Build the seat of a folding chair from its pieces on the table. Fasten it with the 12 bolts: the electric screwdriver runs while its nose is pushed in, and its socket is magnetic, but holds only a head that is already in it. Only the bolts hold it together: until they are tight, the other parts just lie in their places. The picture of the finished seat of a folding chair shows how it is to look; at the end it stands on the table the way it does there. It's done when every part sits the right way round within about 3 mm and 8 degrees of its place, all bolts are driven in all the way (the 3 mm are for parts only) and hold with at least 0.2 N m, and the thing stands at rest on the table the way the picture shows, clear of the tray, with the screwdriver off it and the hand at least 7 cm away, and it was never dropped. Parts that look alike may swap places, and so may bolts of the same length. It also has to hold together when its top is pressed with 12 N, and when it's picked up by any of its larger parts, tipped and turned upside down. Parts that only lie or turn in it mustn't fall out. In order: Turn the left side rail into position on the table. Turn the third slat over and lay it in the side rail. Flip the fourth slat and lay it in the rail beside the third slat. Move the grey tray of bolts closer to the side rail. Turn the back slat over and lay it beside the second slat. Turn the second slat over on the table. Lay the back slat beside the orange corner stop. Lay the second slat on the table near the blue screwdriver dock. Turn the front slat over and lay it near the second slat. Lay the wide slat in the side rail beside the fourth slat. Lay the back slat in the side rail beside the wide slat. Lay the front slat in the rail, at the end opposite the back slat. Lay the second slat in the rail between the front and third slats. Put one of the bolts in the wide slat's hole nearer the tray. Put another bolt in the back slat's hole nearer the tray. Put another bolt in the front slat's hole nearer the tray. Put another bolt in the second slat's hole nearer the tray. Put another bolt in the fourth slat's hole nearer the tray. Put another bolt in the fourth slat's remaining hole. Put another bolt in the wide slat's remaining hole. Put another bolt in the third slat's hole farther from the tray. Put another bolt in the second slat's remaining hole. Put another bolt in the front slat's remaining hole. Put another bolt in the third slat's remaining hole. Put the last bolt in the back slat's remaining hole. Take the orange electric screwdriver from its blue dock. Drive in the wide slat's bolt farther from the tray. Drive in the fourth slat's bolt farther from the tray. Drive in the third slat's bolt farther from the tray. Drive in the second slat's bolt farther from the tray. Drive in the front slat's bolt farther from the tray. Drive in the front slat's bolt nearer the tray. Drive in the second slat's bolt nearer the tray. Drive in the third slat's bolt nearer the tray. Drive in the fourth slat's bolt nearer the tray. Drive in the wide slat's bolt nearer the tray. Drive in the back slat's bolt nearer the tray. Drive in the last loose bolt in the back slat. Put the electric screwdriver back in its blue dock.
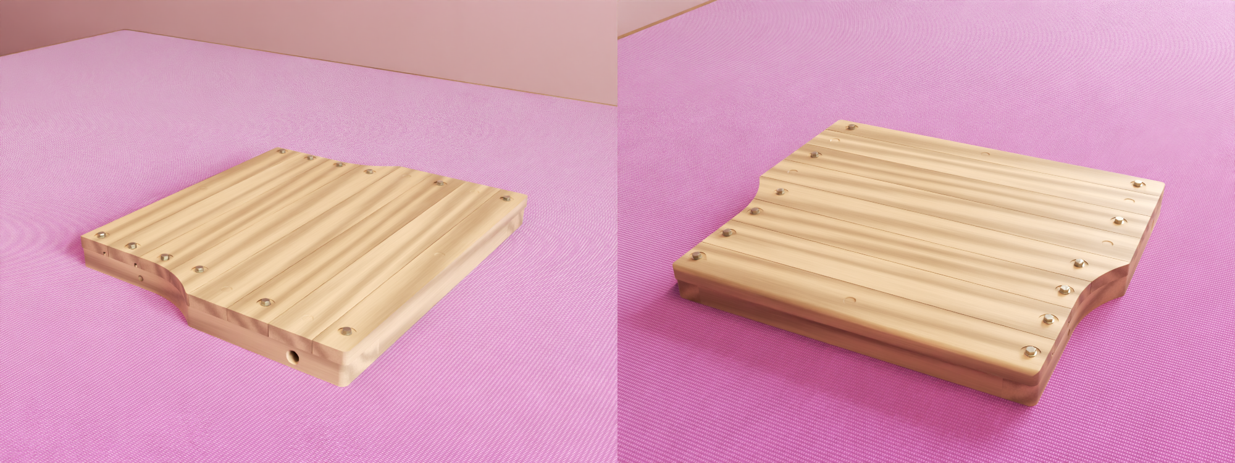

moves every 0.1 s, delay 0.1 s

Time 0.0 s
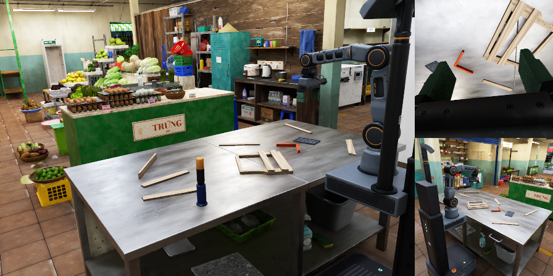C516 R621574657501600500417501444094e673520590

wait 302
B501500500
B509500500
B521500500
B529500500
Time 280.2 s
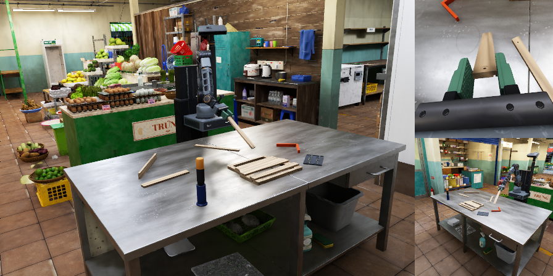C516 R529620779563552442432500426034e492524855

R481539518520500520500
R484537515519500519500
R488533511516500517500
R492528508514500514500
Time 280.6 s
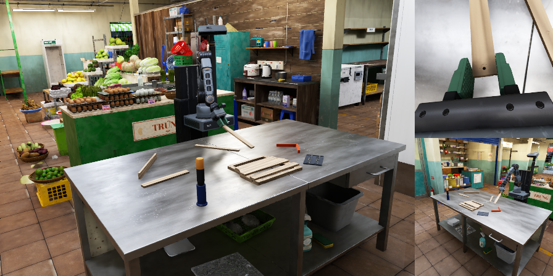C516 R521636786543581461432500426034e493525854

R494524506512500512500
R496521506510500510500
R496520505509500509500
R496520504510500509500
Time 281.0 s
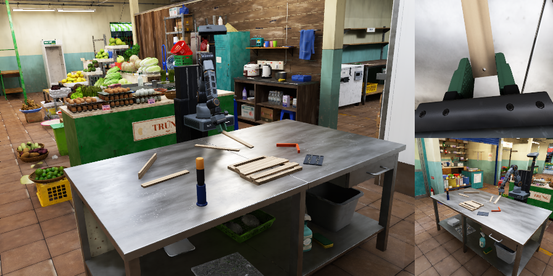C516 R519646788528593474432500427033e496528847

R497520503510500510500
R498520503510500510500
R498519502509500509500
R498518502509500509500
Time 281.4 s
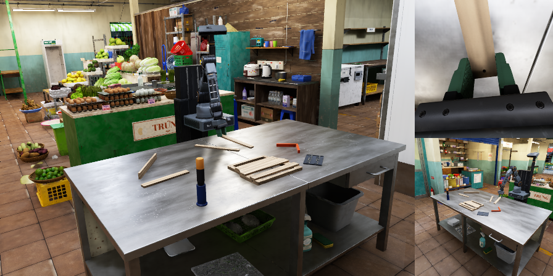C516 R517654789514598487432500426034e499533840

R499516502508500508500
R499514502507500508500
R498512501506500507500
R498508500505500505500
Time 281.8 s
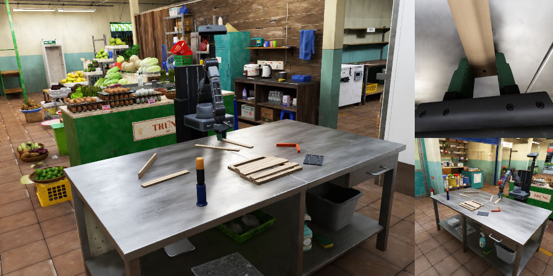C516 R517661790503600497432500426034e503538834

R499504500
hold
hold
hold
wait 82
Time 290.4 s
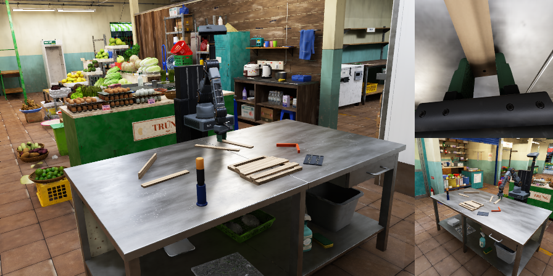C516 R517662790501600500432500426033e504540832

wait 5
R500501500500501501514
R500501500500501501513
hold
hold
R500500500
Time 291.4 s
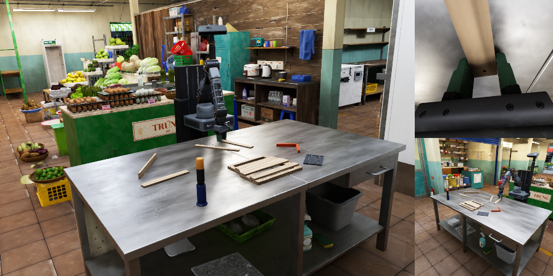C516 R517662790500600499432500427040e504540832

hold
R500494499
R502484495501499500500
R506478485500497500500
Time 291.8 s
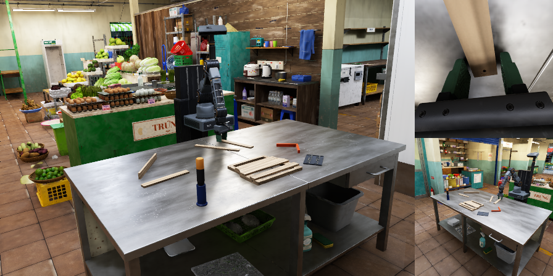C516 R517661790500600500432500427046e504539833

R512480469500495500505
R516486457500493500500
R518492451500492500500
R518495450500492500500
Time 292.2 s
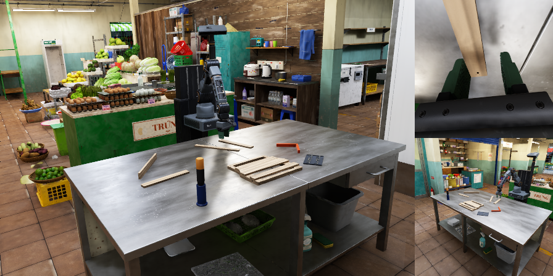C516 R521653778500600500437500422046e505540832

R518496450500493500505
R519497450500493500497
R519497450500492500500
R518497451499492500500
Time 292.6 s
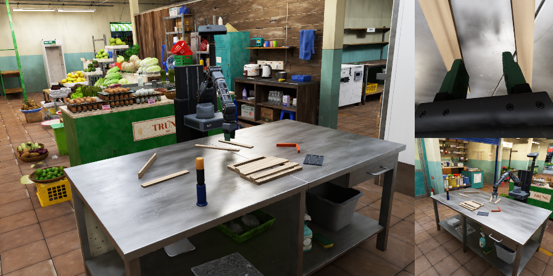C516 R530651756499600501446500416051e509552822

R516498455499493499500
R512501465499495499500
R507507479499497500500
R503508491
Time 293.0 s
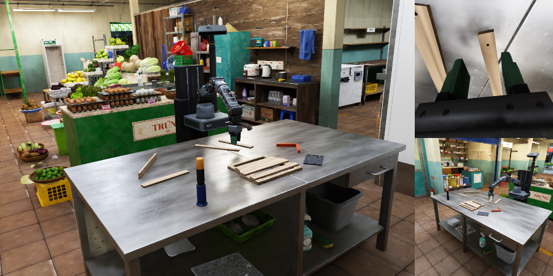C516 R537650738500600501455500411048e512570813

R501505497
hold
hold
hold
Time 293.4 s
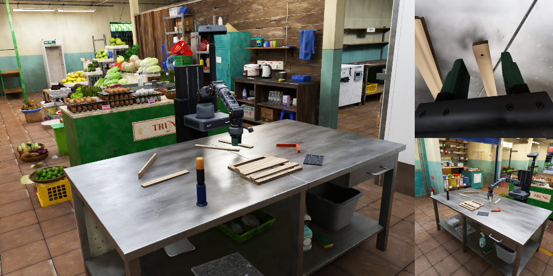C516 R538653735499600500456500410048e513575811

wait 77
R499503501500500500492
R495509504
R492515506500499500500
R491519506
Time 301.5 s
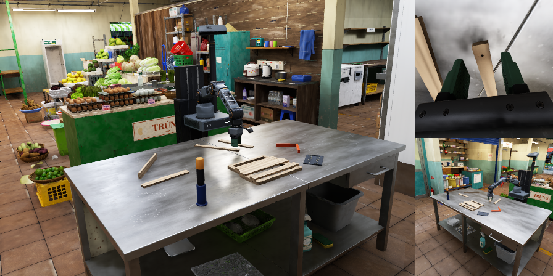C516 R537654736499600500456499410048e512574811

R493519505
R496514503
R499508501
hold
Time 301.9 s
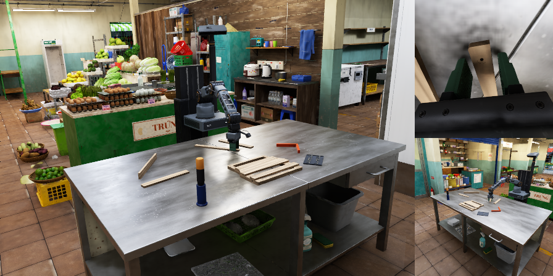C516 R534662738499600500457500410040e511575811

hold
hold
hold
R500500501500500500460
hold
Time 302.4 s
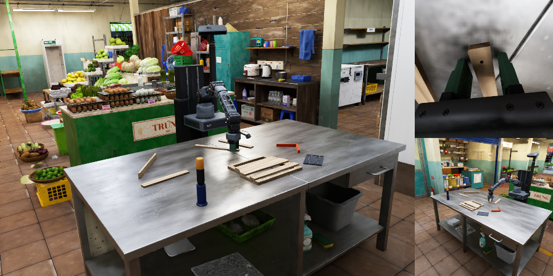C516 R534663738499600500457500410040e511575811

hold
hold
hold
hold
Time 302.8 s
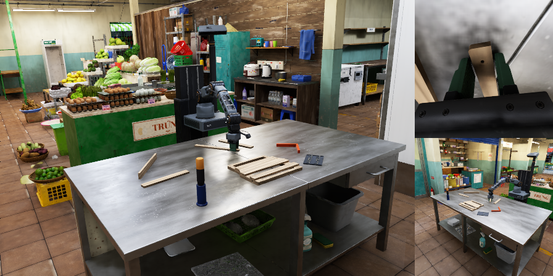C516 R534663738499600500457500410028e511575811

hold
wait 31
R500498500
R501488500500498500500
R503476500500495500500
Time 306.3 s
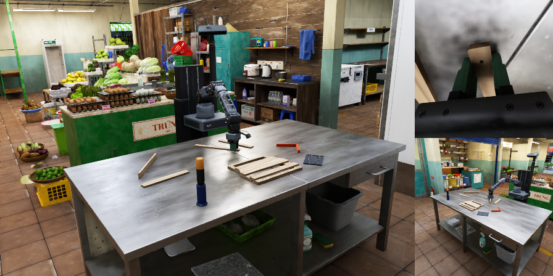C516 R534662738499600500457500410025e511575811

R509468503501487500500
R515469505501477500500
R519479507500471500500
R520492507500470500500
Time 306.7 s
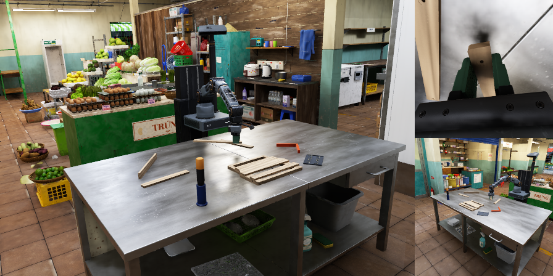C516 R539649740500600500481500402025e512568814

R520497507500469500500
R521498507500469500500
R520497507500469500500
R520498507500469500500
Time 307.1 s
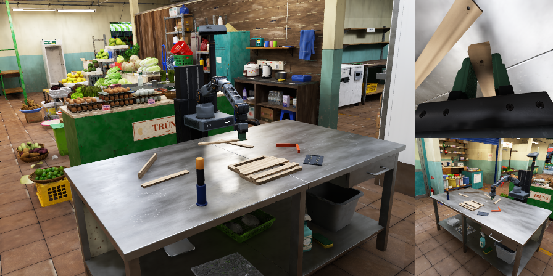C516 R547648743500600500528500404025e516567816

R519499506500469500500
R519500507500469500500
R519500507500469500500
R519500507500469500500
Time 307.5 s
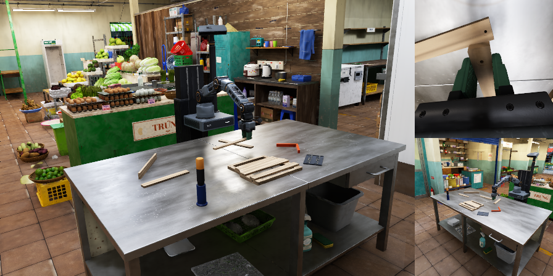C516 R556647746500600500569500427025e520567817

R519501507500469500500
R519502507500469500500
R519501507500469500500
R520502507500469500500
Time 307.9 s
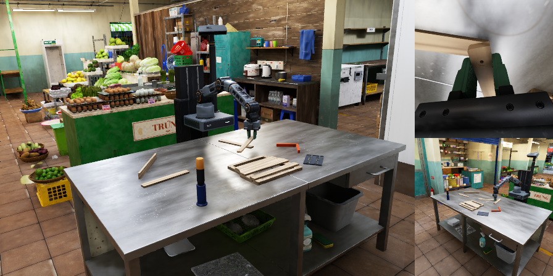C516 R564648750500600501594501467025e524569819

R520503507499469500500
R520503507499469500500
R520503507500469500500
R519506506500470500500
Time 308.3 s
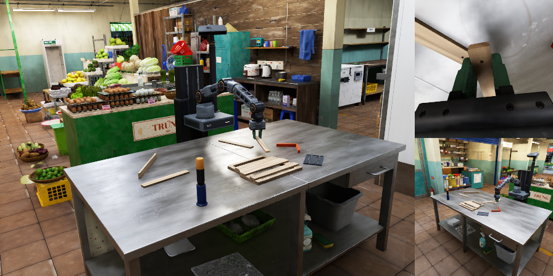C516 R573649753499600500599501513025e529571820

R514519504500478500500
R508531501500487500500
R504530500
R502520500
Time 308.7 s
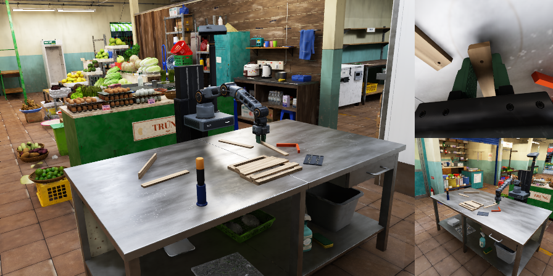C516 R578659754499600501591501541025e532579820

R500509500
hold
hold
hold
R500500500500499500500
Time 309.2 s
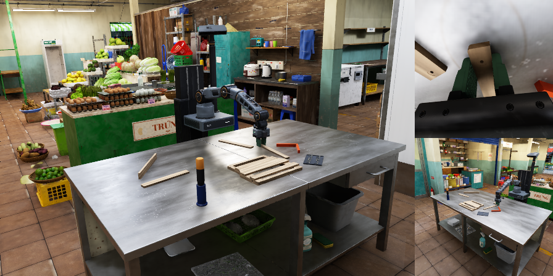C516 R578662754499600500591501541025e533582819

hold
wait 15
R500500500500500500515
hold
hold
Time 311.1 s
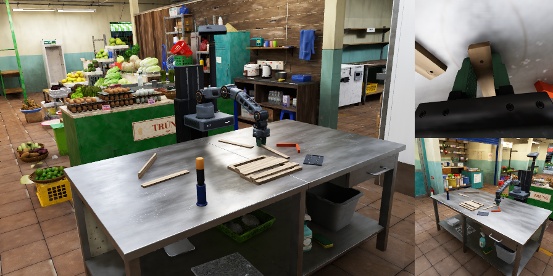C516 R578662754499600500591501542025e533582819

hold
R499498501500500500517
R497488502
R492478505500499500500
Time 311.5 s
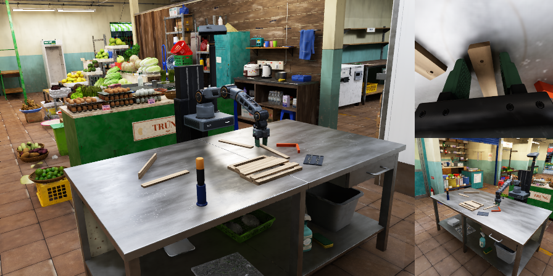C516 R578662754499600500591501542049e533582819

R478476514500496500500
R464481523500493500500
R455487529500491500500
R453493531501491501500
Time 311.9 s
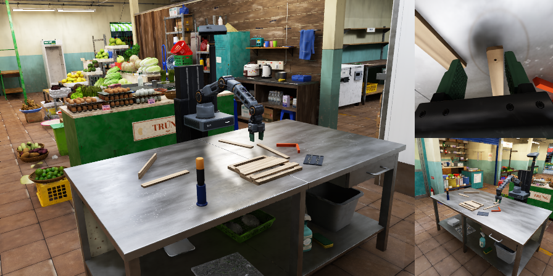C516 R569653760500600500588501547057e528564823

R454497530501491501500
R454498529500491500500
R453498528500491500500
R453498529500491501500
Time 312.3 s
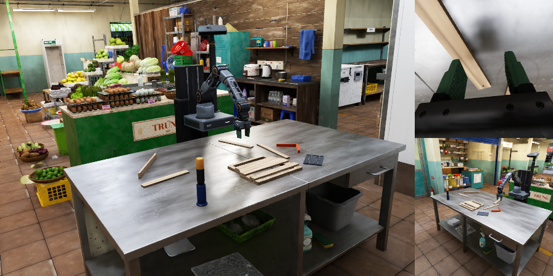C516 R549651772500600500581500559057e518547830

R454497529501491501500
R455496530501491500500
R458497527500492500500
R463499524500493501500
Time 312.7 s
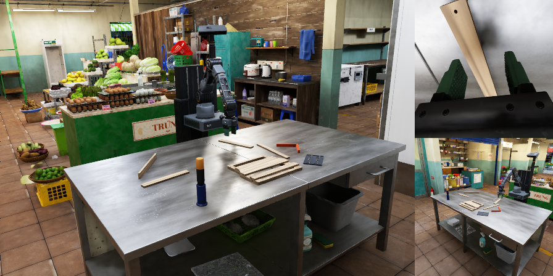C516 R529650785500600500572500569057e507537837

R475505517501495501500
R487510509
R495508503
hold
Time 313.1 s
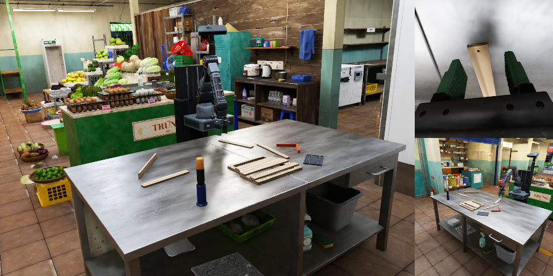C516 R517652792500600500567500574057e502533840

hold
hold
hold
R500500500
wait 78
R500500500500499500492
R503505496
